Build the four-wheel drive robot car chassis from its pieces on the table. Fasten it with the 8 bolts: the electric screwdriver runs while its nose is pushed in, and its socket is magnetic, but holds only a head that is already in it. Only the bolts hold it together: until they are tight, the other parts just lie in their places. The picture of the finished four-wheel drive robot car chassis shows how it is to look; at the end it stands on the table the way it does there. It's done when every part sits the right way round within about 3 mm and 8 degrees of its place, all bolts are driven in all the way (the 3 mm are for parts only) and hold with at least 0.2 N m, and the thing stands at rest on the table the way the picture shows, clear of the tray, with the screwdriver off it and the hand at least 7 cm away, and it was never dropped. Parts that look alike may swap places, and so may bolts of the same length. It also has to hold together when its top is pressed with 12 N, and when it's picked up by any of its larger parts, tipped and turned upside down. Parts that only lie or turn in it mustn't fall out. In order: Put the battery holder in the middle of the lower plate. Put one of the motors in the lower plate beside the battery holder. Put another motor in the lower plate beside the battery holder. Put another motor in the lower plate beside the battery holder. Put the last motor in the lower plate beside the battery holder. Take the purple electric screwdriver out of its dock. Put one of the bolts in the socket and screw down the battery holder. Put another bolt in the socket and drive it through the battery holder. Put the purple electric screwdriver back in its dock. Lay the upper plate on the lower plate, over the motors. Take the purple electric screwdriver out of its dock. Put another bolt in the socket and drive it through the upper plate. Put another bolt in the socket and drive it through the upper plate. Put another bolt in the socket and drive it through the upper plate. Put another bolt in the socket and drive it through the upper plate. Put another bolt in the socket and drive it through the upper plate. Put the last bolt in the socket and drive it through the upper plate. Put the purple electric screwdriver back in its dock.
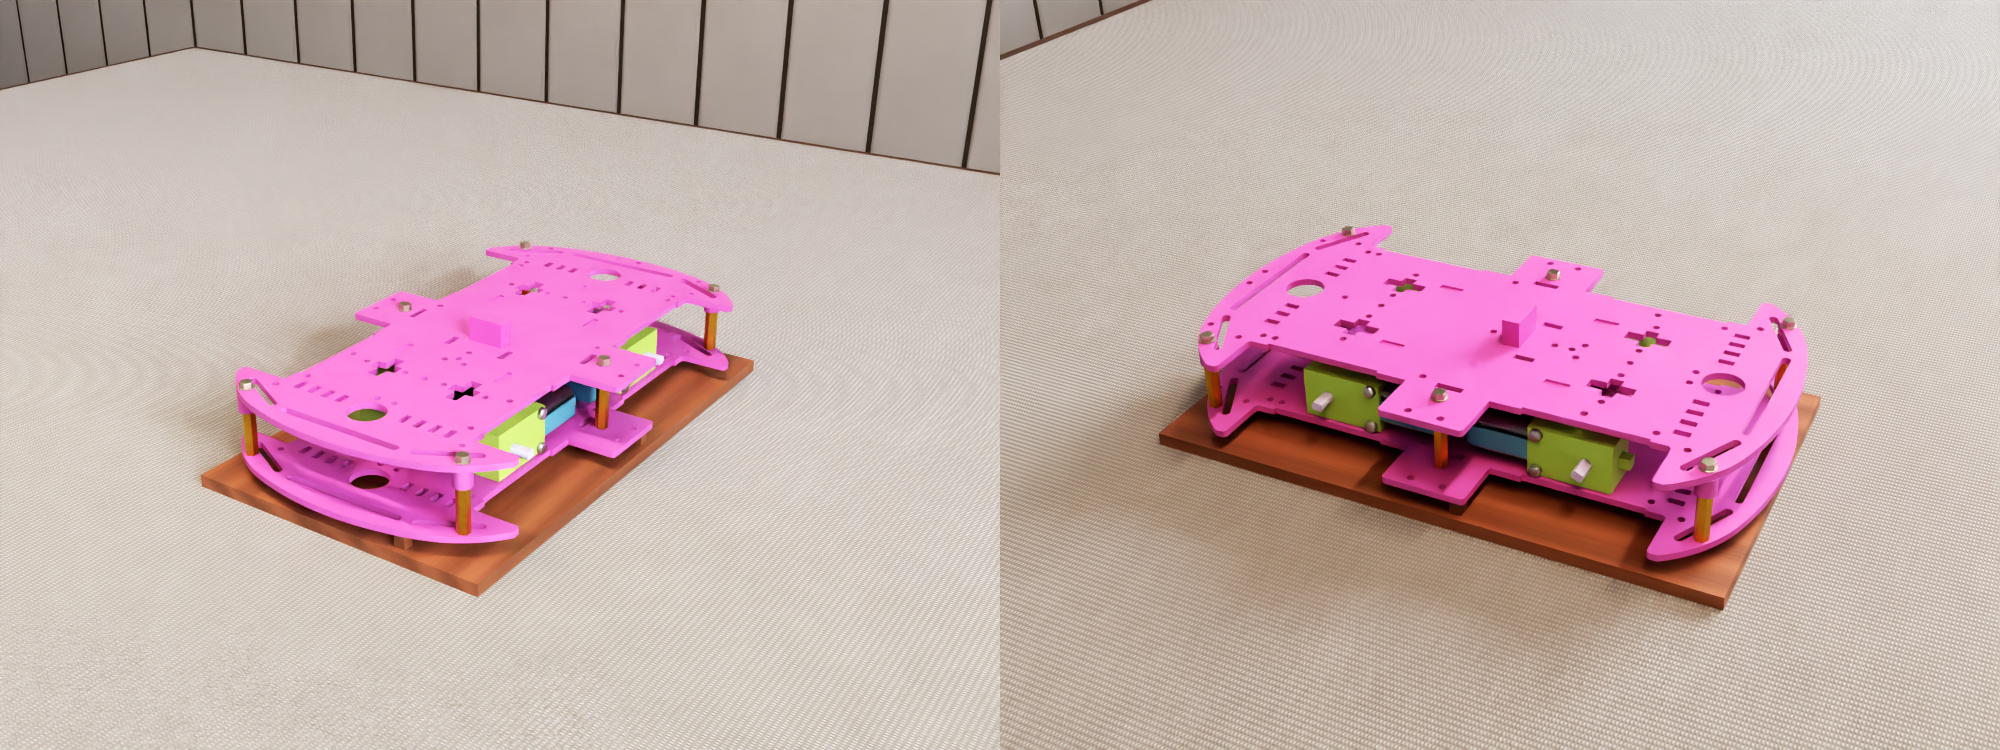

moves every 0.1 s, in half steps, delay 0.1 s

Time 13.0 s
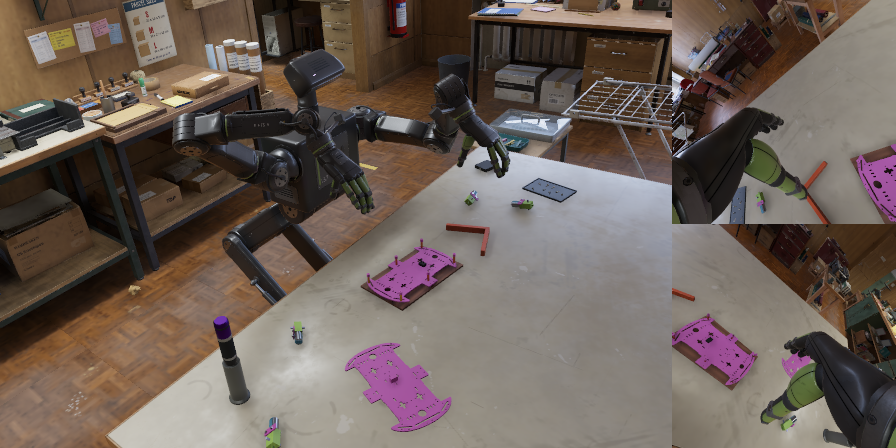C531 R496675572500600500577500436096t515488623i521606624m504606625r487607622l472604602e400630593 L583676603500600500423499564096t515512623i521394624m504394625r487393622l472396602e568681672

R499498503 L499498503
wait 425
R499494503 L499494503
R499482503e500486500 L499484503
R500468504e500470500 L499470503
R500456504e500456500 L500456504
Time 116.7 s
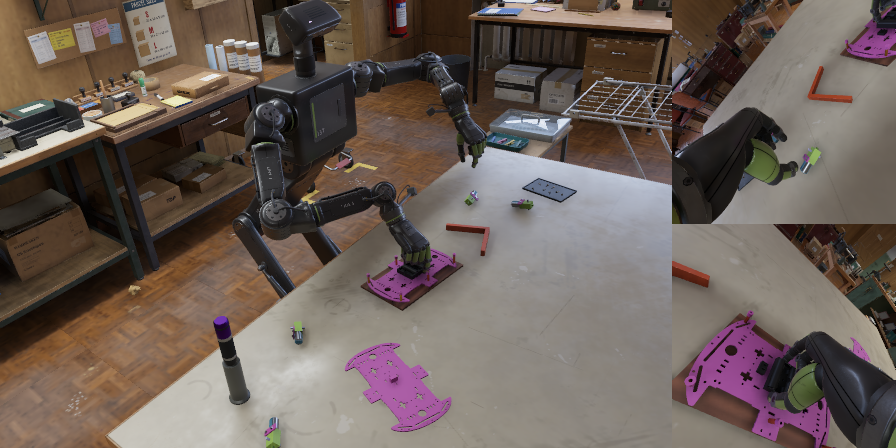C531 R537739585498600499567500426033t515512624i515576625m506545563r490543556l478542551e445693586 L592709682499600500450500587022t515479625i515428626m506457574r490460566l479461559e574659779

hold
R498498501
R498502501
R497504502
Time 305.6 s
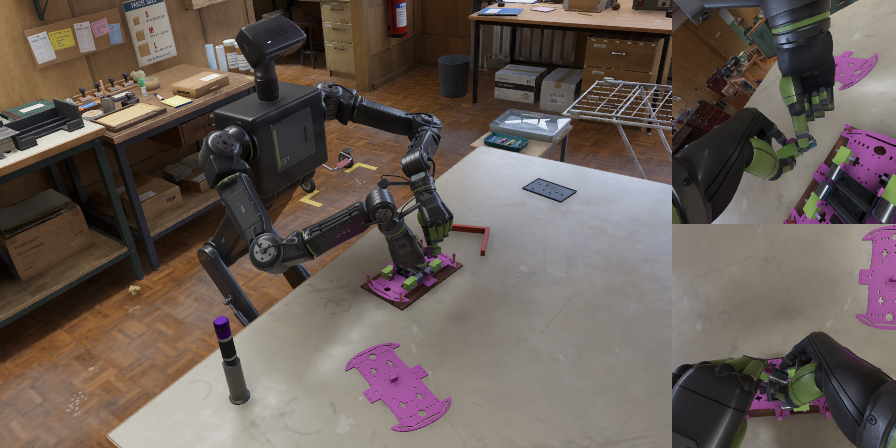C531 R538715564532563571522568430018t515523624i515567626m507545564r490543556l478541551e444694548 L546713568505599487475514596008t514471625i516441626m506455563r490458556l479458551e556675672

Ri500503500m500499508r500498506l500499504 Lr500499500
Rm499500506r500499504
Rm499501505r500499503l500500502 Lt503484495
Rr500500502
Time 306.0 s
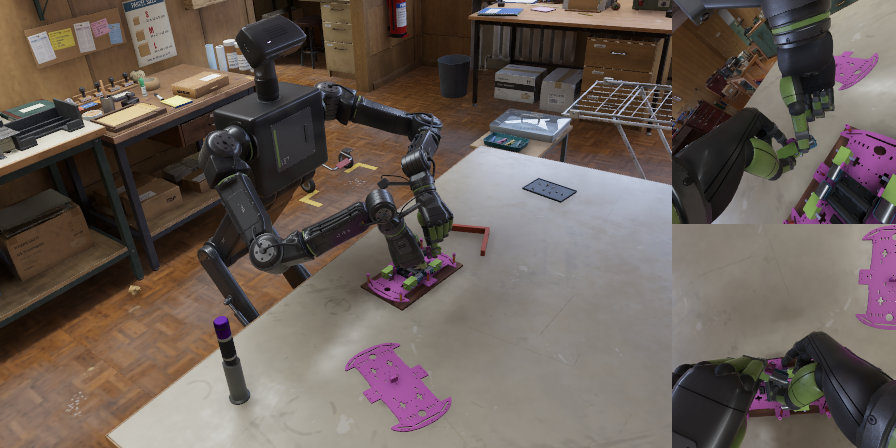C531 R538715564532563571522568430022t515521624i515573625m506543572r490540563l478540556e444694548 L546713568505599487475514596008t514471625i516441626m506455563r490457556l478458551e556675672

R498494504i500499500r500500502 L499496503
Rl500500502 Lt504485496
R497496502r500500502
R496496498 L498498501
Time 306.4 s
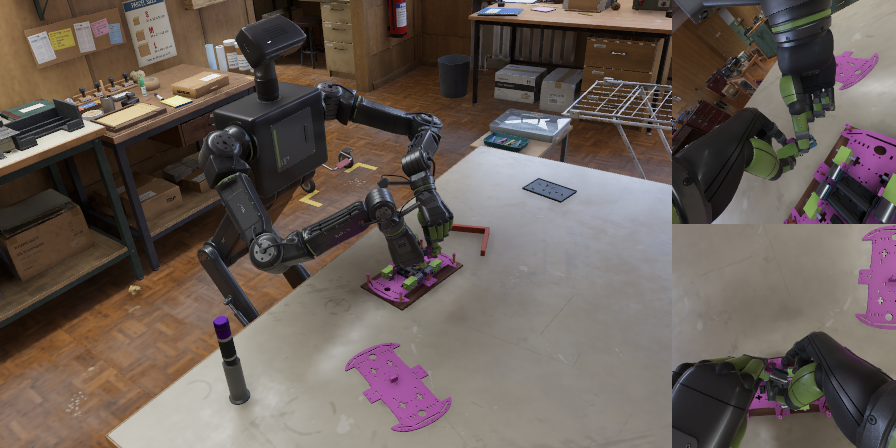C531 R538714564532563571522568430022t515521624i515573625m506543574r490540565l478540558e444694548 L546713569505599487475514596008t515471625i516441626m506455563r490457556l478458551e556675673

R494490490l501499501 L497498499
R491482482 Lt503484495
R485472472 L497498502
R477468465500498500500 L497498507500498500500
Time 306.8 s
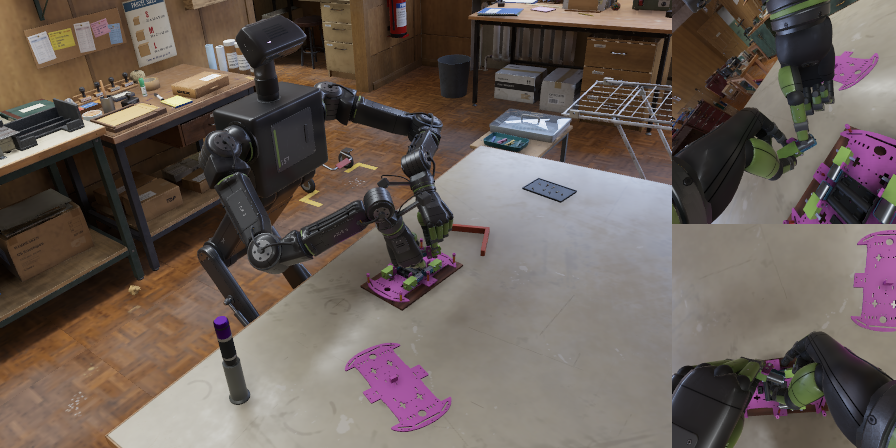C531 R536712561532563571522568430022t515521624i515573625m506543574r490540566l479539559e444693547 L546713568505599487475514596008t516471625i516441626m506455563r490457556l478458551e556675672

R470470457497496499500 L496502512501494502500t503485495
R465474456489488498500 L491506527502488503500
R456482461477474498500 L486512545503482505500
R446488471469464496500 L481516564504474507500
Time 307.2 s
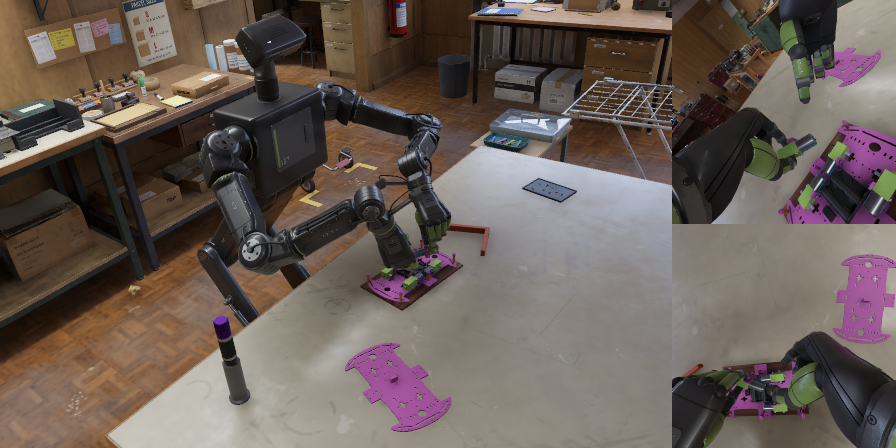C531 R529706552527567569528564428022t515521624i515573625m506543574r490540566l479539559e439690543 L545714573504599488468512594008t516471625i516441626m506455563r490457556l478458551e556676674

R437492476465462494500 L475520580507468507500
R433494476465460494500 L473524588508464509500
R433496476466460495500 L474528585509462511500e497516540
R433498474466460495500 L480534572508466509500
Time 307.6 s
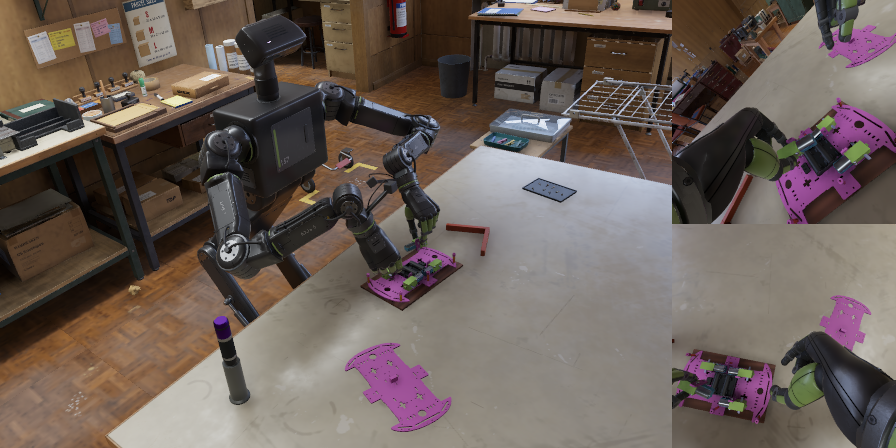C531 R515706545511583555552542426022t515521624i515573625m506543574r490540566l479539559e428687537 L539719590500600493445506583008t516471625i516441626m506455563r490457556l478458551e555680684

R432498472465460494500 L486540552506476506500
R431500473465460494500 L490546533505488504500
R433504476465460494500 L495548518503496501500
R434506478466460495500 L498544508
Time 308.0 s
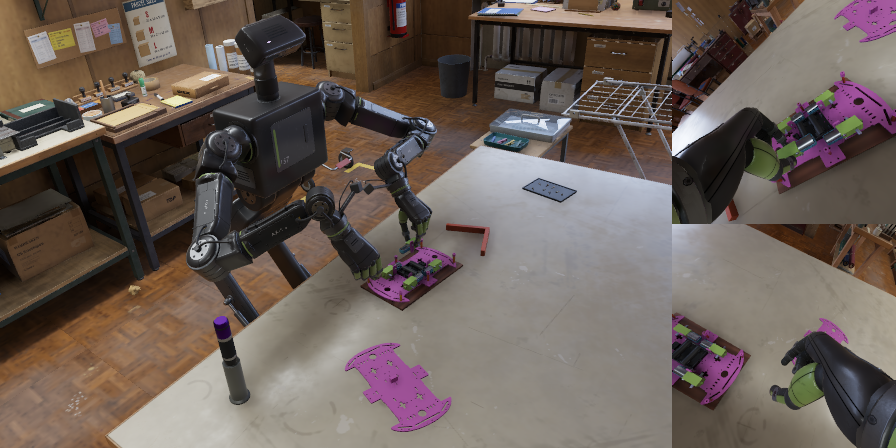C531 R500706539502594533574521436022t515521624i515573625m506543574r490540566l479539559e411684534 L537729600497600497433500574008t516471625i516441626m506455563r490457556l478458551e554685690

R432506479466460495500e411468498 L498532504500500500500t503484495
R438504480469464496500 L498518501
R445502485475472497500 L497506499
R460500490481478496500
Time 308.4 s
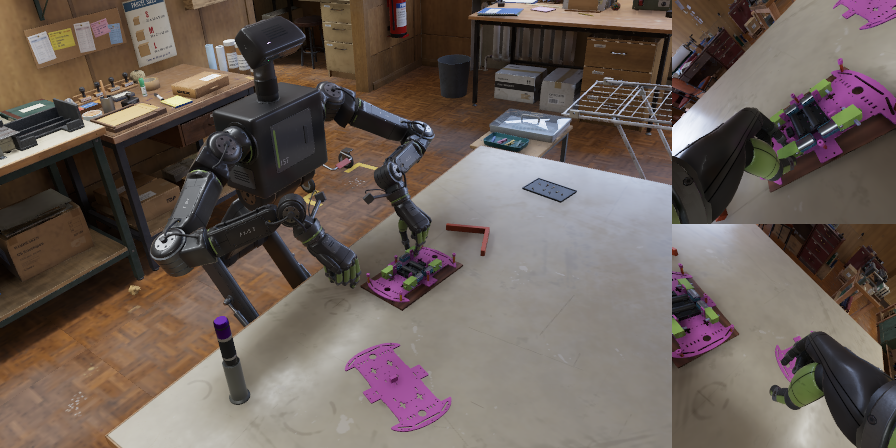C531 R486708533499600508590505457022t515521624i515573625m506543574r490540566l479539559e392678534 L536735600497600497433500574008t516471625i516441626m506455563r490457556l478458551e552688691

R474500493489484498500
R485500495493492500500
Li501511496
hold
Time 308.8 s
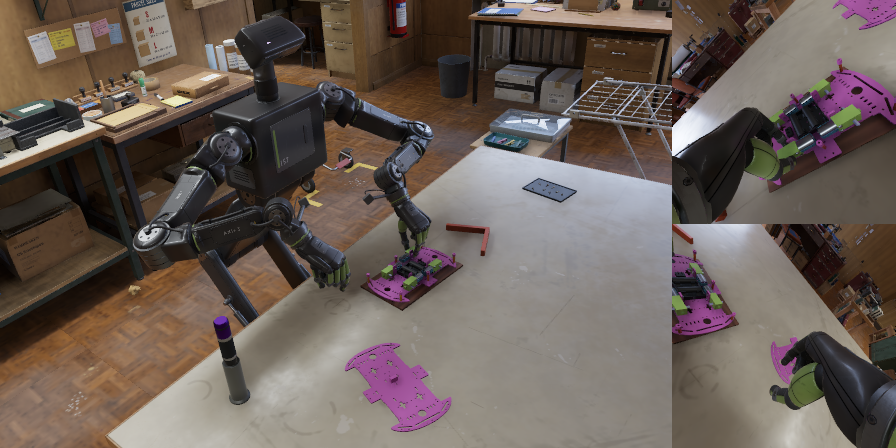C531 R481709531500600500594500466022t515521624i515573625m506543574r490540566l479539559e383673535 L536735600497600497433500574008t516471625i516441626m506455563r490457556l478458551e552689691

hold
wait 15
L501498502
L502500496510502501500
L504502491522504500500e505484456
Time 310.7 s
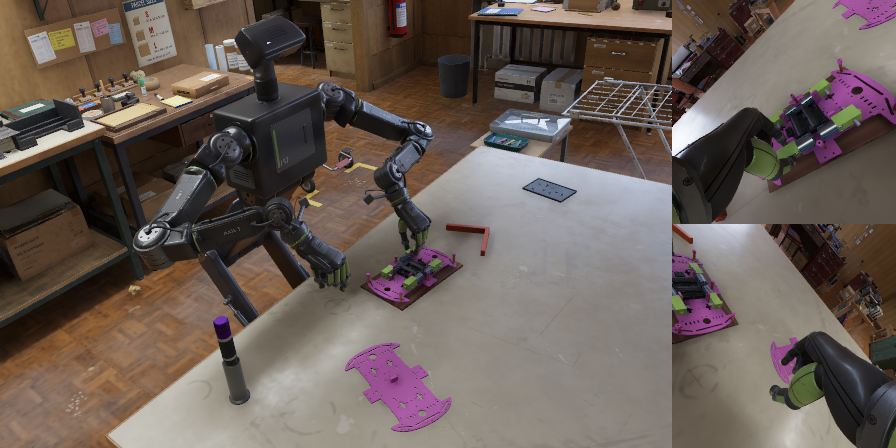C531 R481709531500600500594500466022t515521624i515573625m506543574r490540566l479539559e382673536 L536735600497600497433500574008t516471625i516441625m506455563r490457556l478458551e552689691

L502500492517502501500
L501500497
Lt500487496i502513495
L501500502t499489497
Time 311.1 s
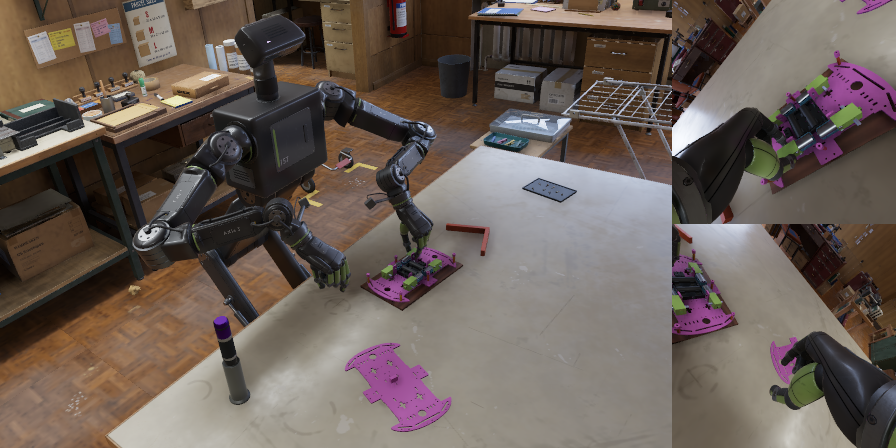C531 R481709531500600500594500466022t515521624i515572625m506543574r490540566l479539559e382673536 L537736599497600508434492575005t517468624i516441625m506455563r490457556l479458551e552687685

hold
L500500500i502513496
L497500499t500488497
L497500499
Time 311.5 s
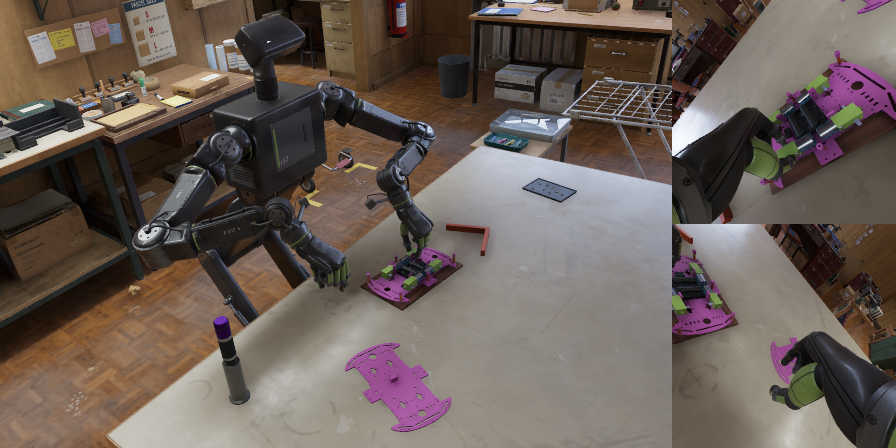C531 R481709531500600500594500466022t515521624i515572625m506543574r490540566l479539559e382673536 L537736599497600508434492575005t516469624i516442625m506455563r490457556l479458551e552687685

L496500500
L496502500498502504500t502487496
L499504503493502507500
L500506504490500511500
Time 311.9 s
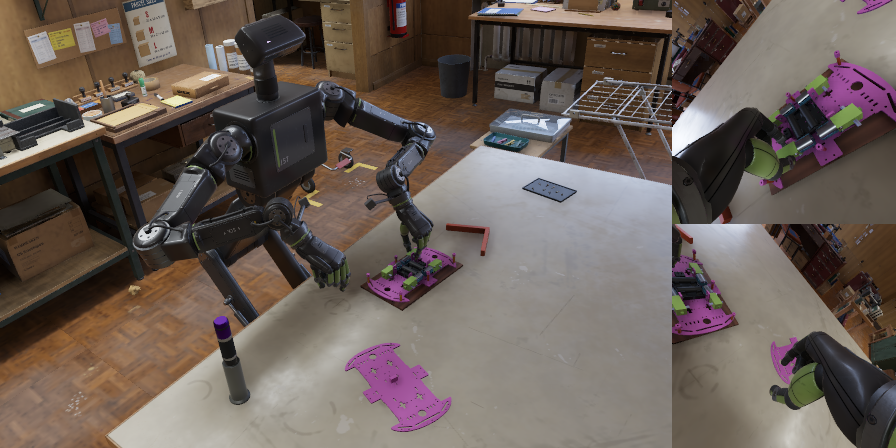C531 R481709531500600500594500466022t515521624i515572625m506543574r490540566l479539559e382673536 L537737599496600508434492575006t515469624i516442625m506455563r490457556l479458551e552687685

L500504504
hold
hold
hold
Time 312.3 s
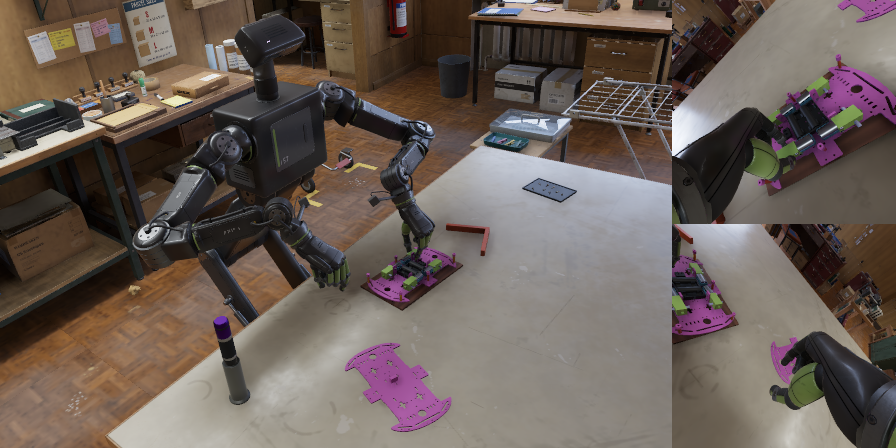C531 R481709531500600500594500466022t515521624i515572625m506543574r490540566l479539559e382673536 L537737599491600503434492575006t516470624i516443625m506455563r490457556l479458551e552687688

Li502511496
hold
hold
hold
Lt502486496
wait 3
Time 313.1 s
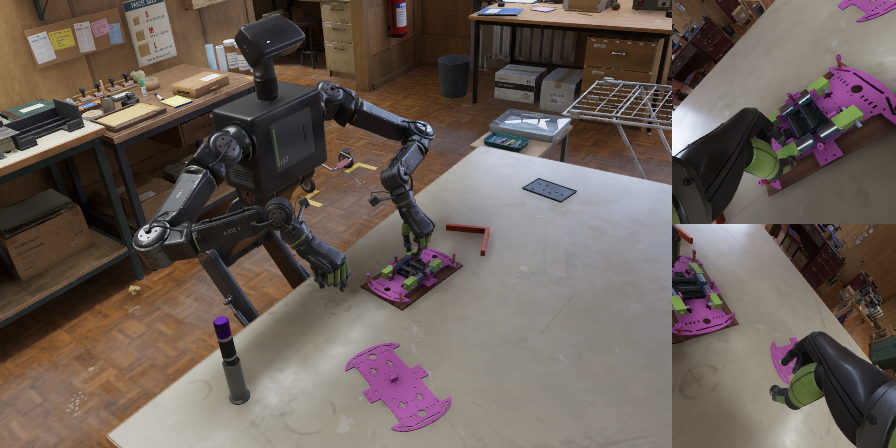C531 R481709531500600500594500466022t515521624i515572625m506543574r490540566l479539559e383673536 L537737599491600503434492575006t516470624i516443625m506455563r490457556l479458551e552687688

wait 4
L498502501
L498500501t502486496
L497500502
L496502505
L494502506
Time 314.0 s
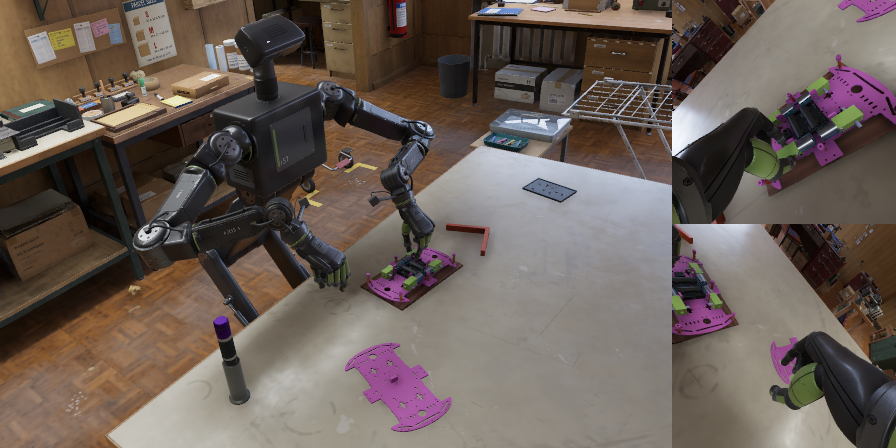C531 R481709531500600500594500466022t515521624i515572625m506543574r490540566l479539559e383673536 L537737599491600503434492575006t516470624i516443625m506455563r490457556l479458551e552687688

L494502506
L497502507
L500502504
hold
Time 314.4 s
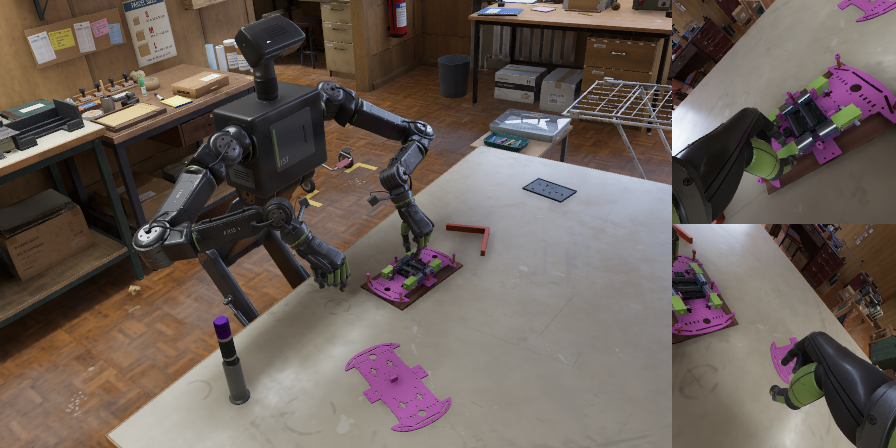C531 R481709531500600500594500466022t515521624i515572625m506543574r490540566l479539559e382673536 L537737599491600503434492575006t517470624i516443625m506455563r490457556l479458551e552687689

L500500504
hold
L499502503
hold
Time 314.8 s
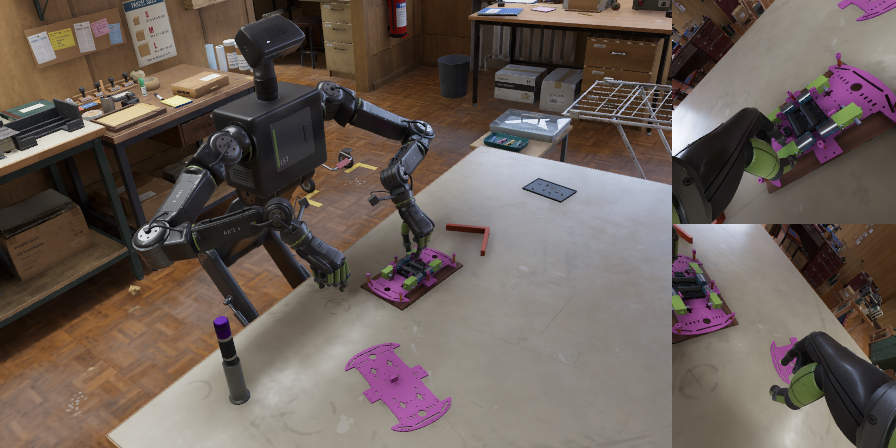C531 R481709531500600500594500466022t515521624i515572625m506543574r490540566l479539559e382673536 L537737600491600503434492575006t517470624i516443625m506455563r490457556l479458551e552687689

hold
hold
Lt500486496
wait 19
L499500503
hold
hold
L501500502
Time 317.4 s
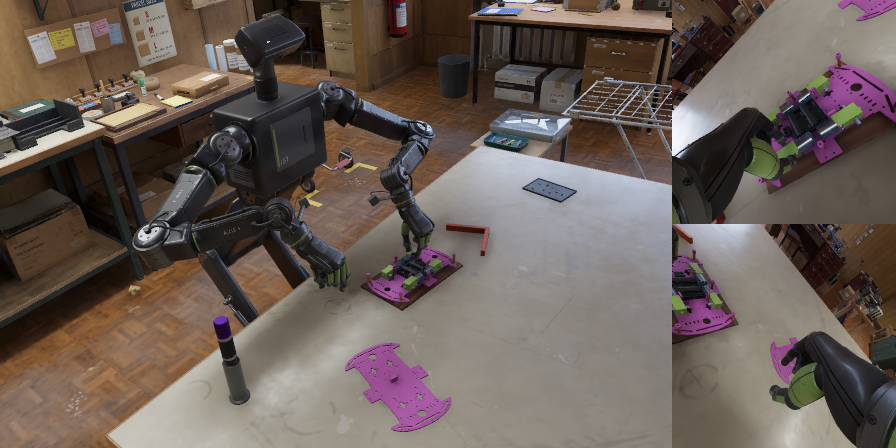C531 R481709531500600500594500466022t515521624i515572625m506543574r490540566l479539559e382673536 L537737600491600503434492575006t517470624i516443625m506455563r490457556l479458551e552687689

L500500500
hold
L500500504t500486496
hold
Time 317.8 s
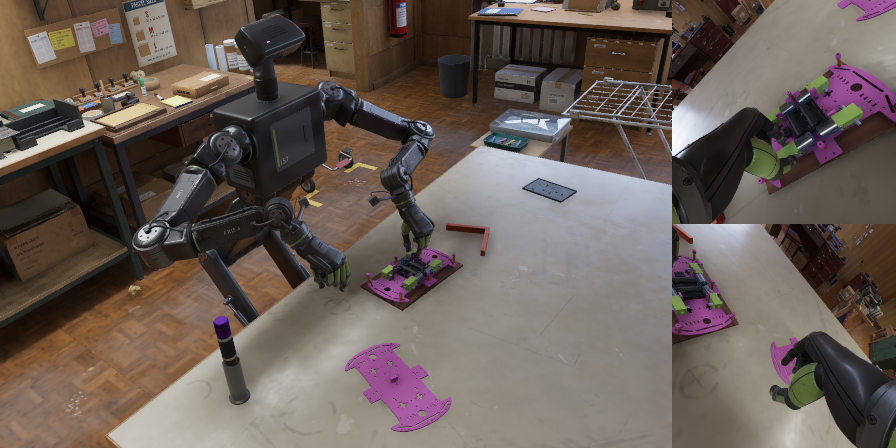C531 R481709531500600500594500466022t515521624i515572625m506543574r490540566l479539559e382673536 L537737599491600503434492575006t517470624i516443625m506455563r490457556l479458551e552687689

L502500506
hold
L499500506
L498500504
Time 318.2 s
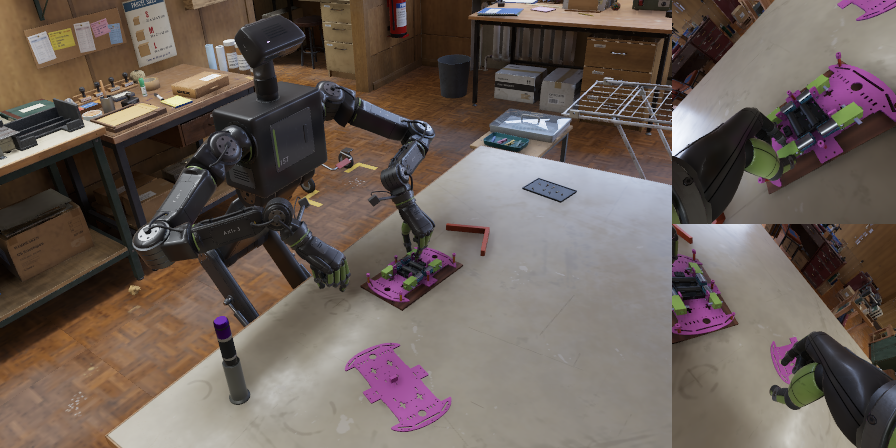C531 R481709531500600500594500466022t515521624i515572625m506543574r490540566l479539559e382673536 L537737600491600503435492575006t517469624i516442625m506455563r490457556l479458551e552687690

hold
Li502513496
L499500503
hold
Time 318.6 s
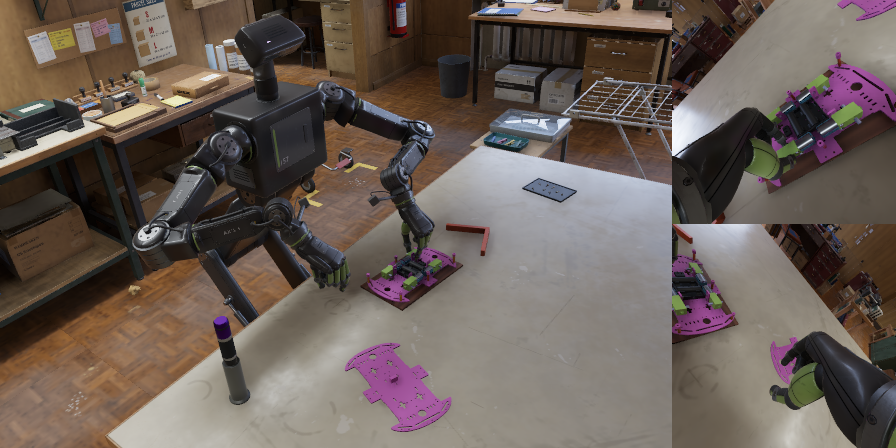C531 R481709531500600500594500466022t515521624i515572625m506543574r490540566l479539559e382673536 L537737600491600503434492575005t517469624i516441626m506455563r490457556l479458551e552687689

hold
Li502513495
hold
hold
hold
hold
hold
hold
hold
hold
hold
hold
Lt500488497
hold
hold
hold
Lt500488496
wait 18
Lt500492498i502510497
Lt500498499i501503499
Lt500501500i500499500
Lt500503500i499497500
Lt500505500i499494500m500500501
Lt499510500i499488499m500501505r500502505l500502504
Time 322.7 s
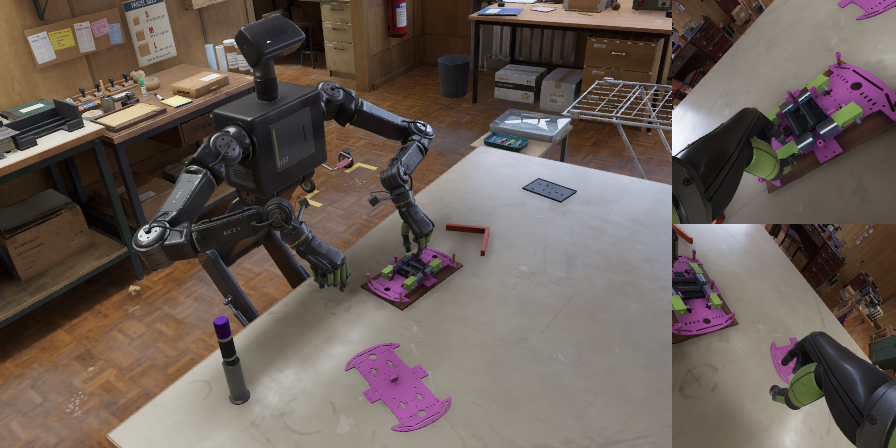C531 R481709531500600500594500466022t515521624i515572625m506543574r490540566l479539559e382673536 L537737600491600503434492575009t517471624i516439626m506455563r490457556l479458551e552687689

Lt499506500i499487499m500501506r500501505
Lt499503500i499488499m500500506r500501505l500501504
L499498503i499495500m500500506r500501505l500501505
L498496504t499499500i500502501m500500505r500501505
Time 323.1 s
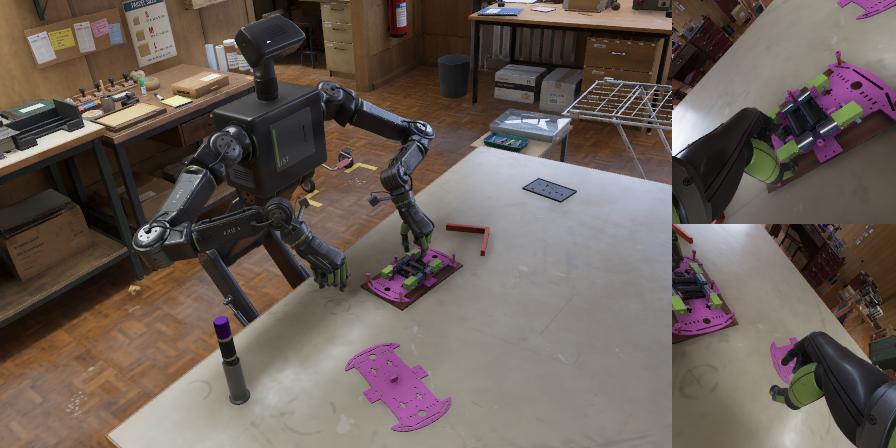C531 R481709531500600500594500466022t515521624i515572625m506543574r490540566l479539559e382673536 L537738600491600504434491575022t516477624i515426624m506456569r490458561l479460555e552687690

L498494504i500504501m500501504r500501504l500501504
L499486503m500500502
L498474501
L500456500m500500501
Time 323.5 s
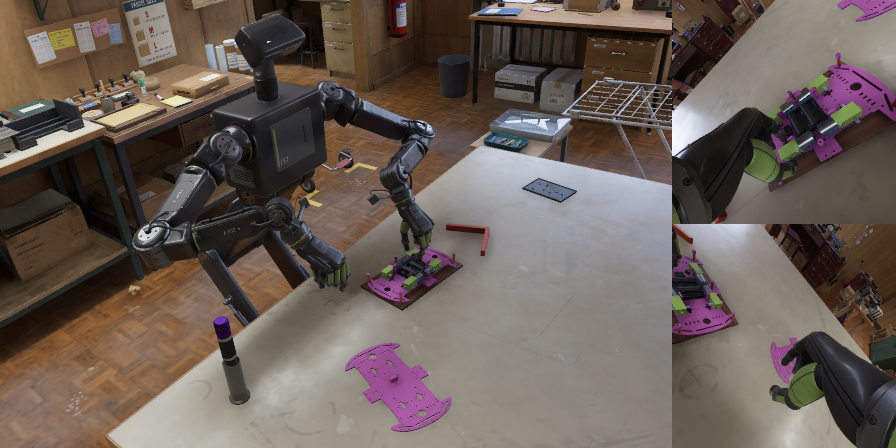C531 R481709531500600500594500466022t515521624i515572625m506543574r490540566l479539559e382673536 L537736600491600503434492575019t515477624i515428625m506456573r490460566l479461559e552687690

L504440502i500501500
L511434510499504498500e517464508
L521438522498508497500t500501500
L539452546498510497500
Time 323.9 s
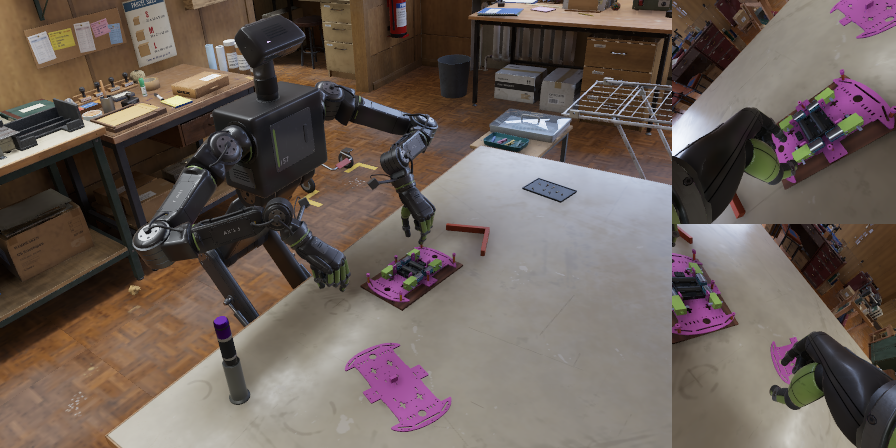C531 R481709531500600500594500466022t515521624i515572625m506543574r490540566l479539559e382673536 L539723601492600503436493576019t515477624i515429625m506457574r490460566l479461559e555682690

L555466567498510497500i500499500
L562472579497512495500
L562474582497512495500t500501500
L562474579498512497500
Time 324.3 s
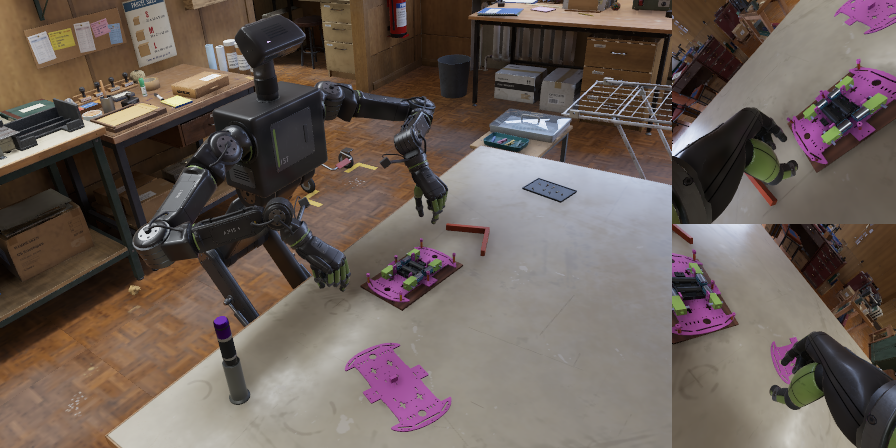C531 R481709531500600500594500466022t515521624i515572625m506543574r490540566l479539559e382673536 L549717613496600502441496581020t515478624i515428625m506457574r490460566l479461559e556674707

L561474573498510497500
L554478565498508497500
L544482555499508498500
L531486537499506498500
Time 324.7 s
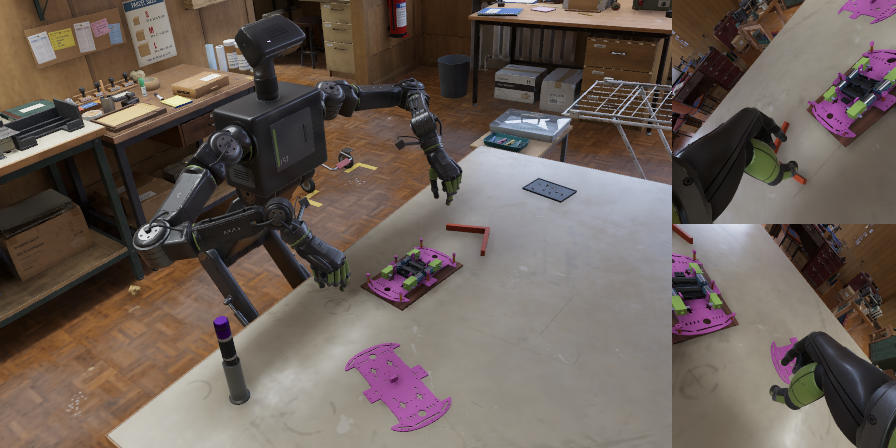C531 R481709531500600500594500466022t515521624i515572625m506543574r490540566l479539559e382673536 L562712629498600500448499585021t515478624i515428625m506457574r490460566l479461559e551664727

L517492523499502498500
L506496510
hold
hold
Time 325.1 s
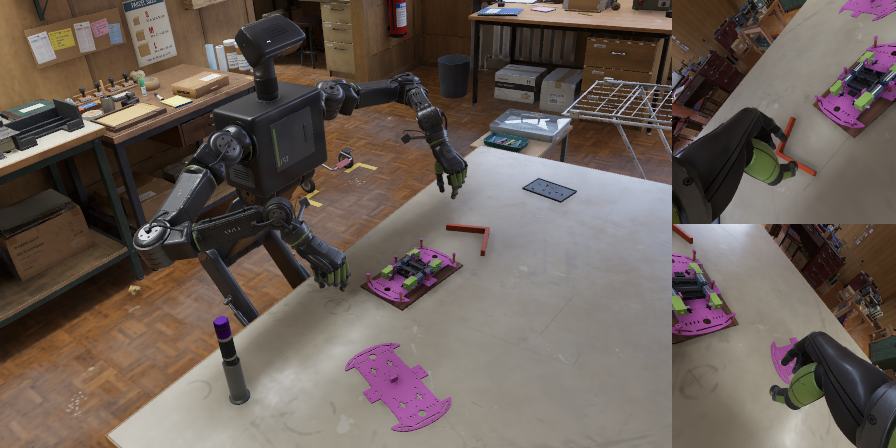C531 R481709531500600500594500466022t515521624i515572625m506543574r490540566l479539559e382673536 L567710635499600499450500587021t515478624i515428625m506457574r490460566l479461559e548661732

L498498501
hold
B500496500
B500485500
B501470500
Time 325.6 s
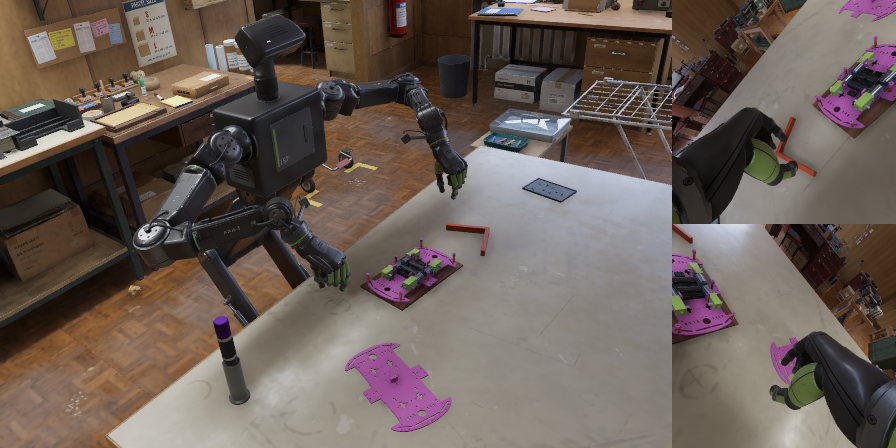C531 R480708531499600499594500466022t515521624i515572625m506543574r490540566l479539559e382673535 L567710634499600499450500587021t515478624i515428625m506457574r490460566l479461559e548661732

B501458500
B501452499
B500455499
B500464500
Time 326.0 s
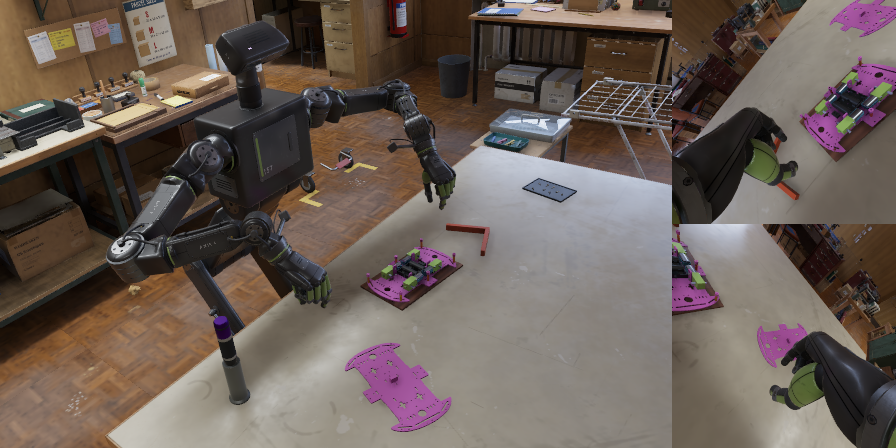C531 R468709515500600500594500465022t515521624i515572625m506543574r490540566l479539559e371672522 L554709618500600500450500587021t515478624i515428625m506457574r490460566l479461559e538661718

B500478501
hold
hold
hold
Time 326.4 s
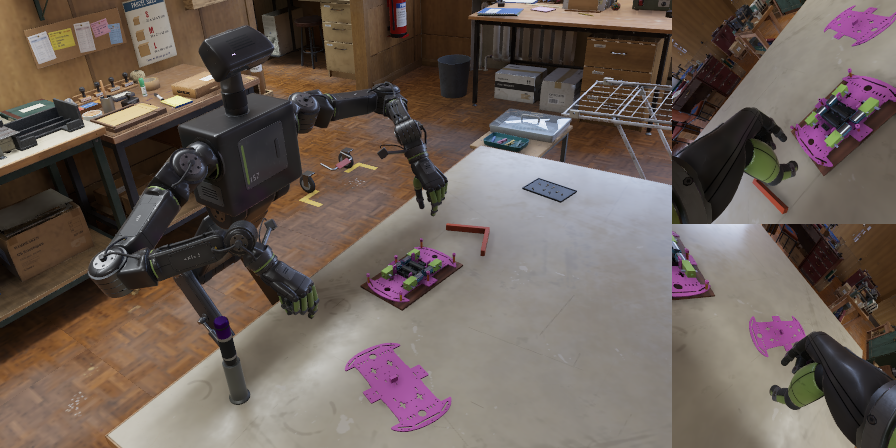C531 R463709509500600500594500466022t515521624i515572625m506543574r490540566l479539559e365673514 L549710613500600500450500587021t515478624i515428625m506457574r490460566l479461559e530661711

hold
hold
hold
hold
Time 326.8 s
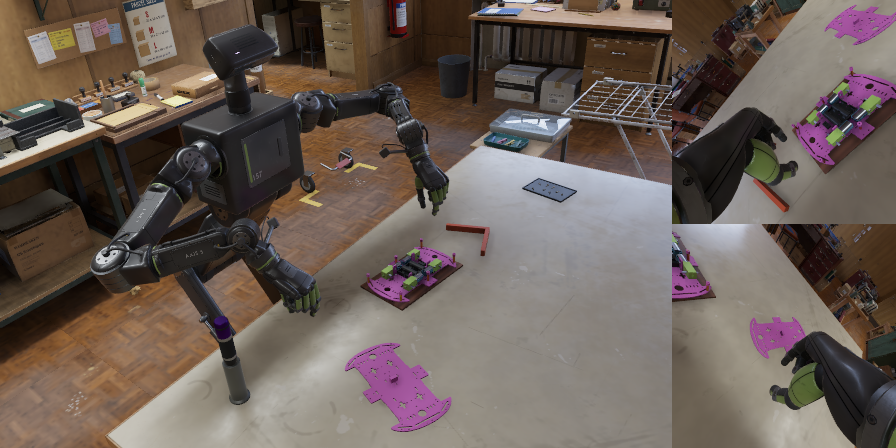C531 R464709510500600500594500466022t515521624i515572625m506543574r490540566l479539559e365673514 L550710614499600499450500587021t515478624i515428625m506457574r490460566l479461559e531661711

hold
hold
hold
hold
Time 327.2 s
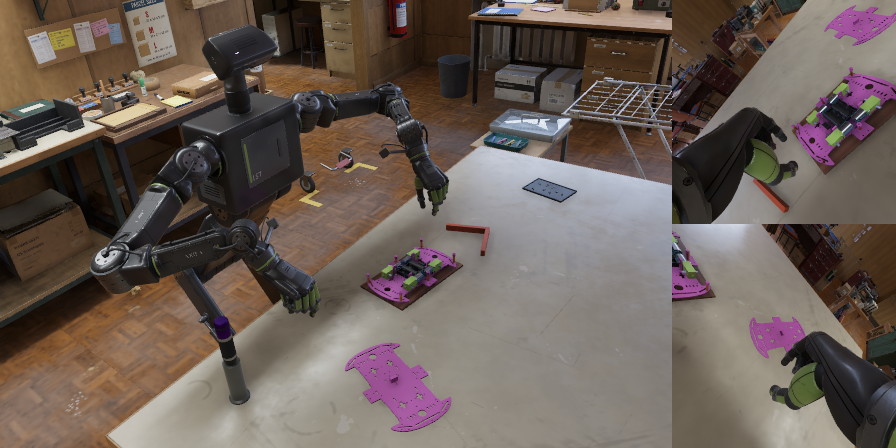C531 R463709510500600500594500466022t515521624i515572625m506543574r490540566l479539559e365673514 L550710613499600499450500587021t515478624i515428625m506457574r490460566l479461559e531661711

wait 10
Rt509504500i501501499m500501502
Rt534520496i503502494m500505511r500502506l499500502
Rt550541482i505504487m499517526r499507517l497502510
Rt544558465i506508483m499531532r497521531l493512522
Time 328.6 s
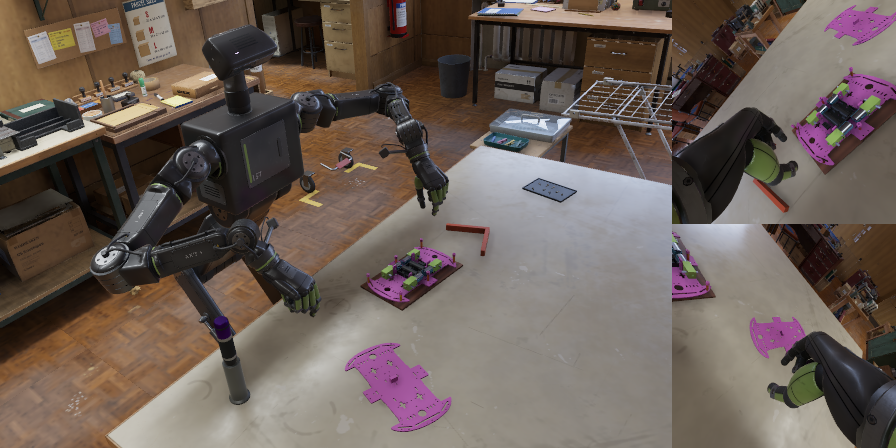C531 R463709510500600500594500466018t526525625i516572624m506544577r490540567l479539560e365673514 L550710613499600499450500587021t515478624i515428625m506457574r490460566l479461559e531661711

Rt518558458i504507488m499534525r497534532l491522526
Rt504536471i503506494r497528520l491523521
Rt494519485i502502496m500513504r500517508l493516509
Rt496507494r500509503l497509504
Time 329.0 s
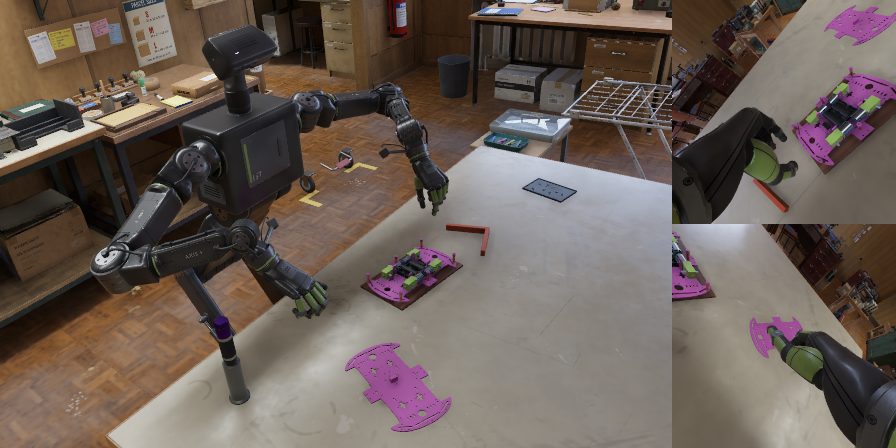C531 R463709510500600500594500466000t569589584i522579607m505579610r487569603l470557587e365673514 L550710613499600499450500587021t515478624i515428625m506457574r490460566l479461559e531661711

Rt496503499l499506501
Rt498501500m500501500
hold
hold
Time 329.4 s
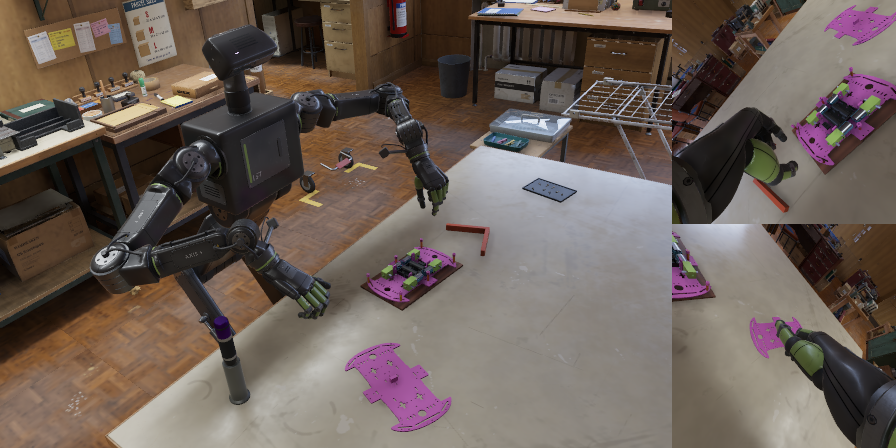C531 R463709510500600500594500466000t565595580i523580604m505584611r487578606l468568591e365673514 L550710613499600499450500587021t515478624i515428625m506457574r490460566l479461559e531661711

hold
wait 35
R498496497502500499500
R499492487507502496500
R500488469512506490500
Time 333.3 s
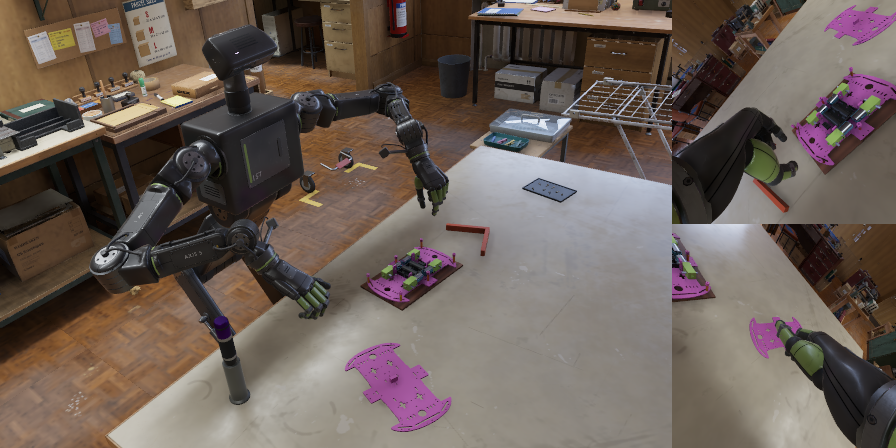C531 R463709509500600500594500466000t565595580i523580604m505584611r487578606l468569591e365673514 L550710613499600499450500587021t515478624i515428625m506457574r490460566l479461559e531661711

R498482449523508483500
R499474427531512478500
R499466408537516472500
R496466401540516470500
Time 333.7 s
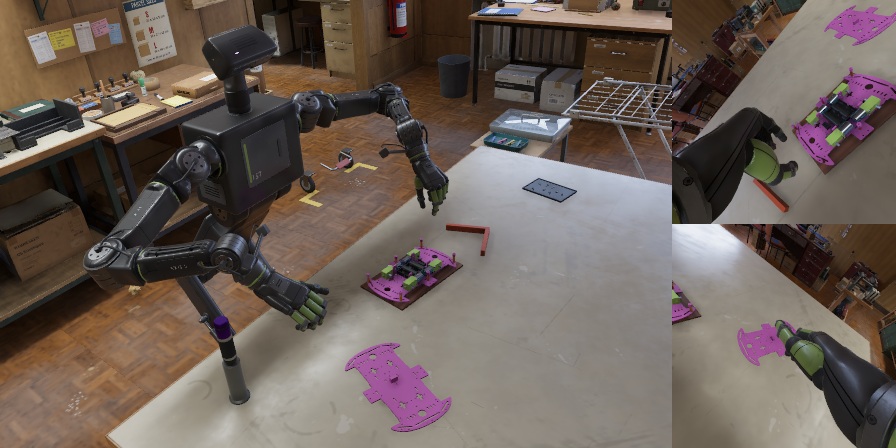C531 R464704497515597519591495458000t565595580i523580604m505584611r487578606l468569591e362670515 L550710613499600499450500587021t515478624i515428625m506457574r490460566l479461559e531661711

R494468397543516468500
R486472407542518466500
R470476419543518468500
R455482434543518468500
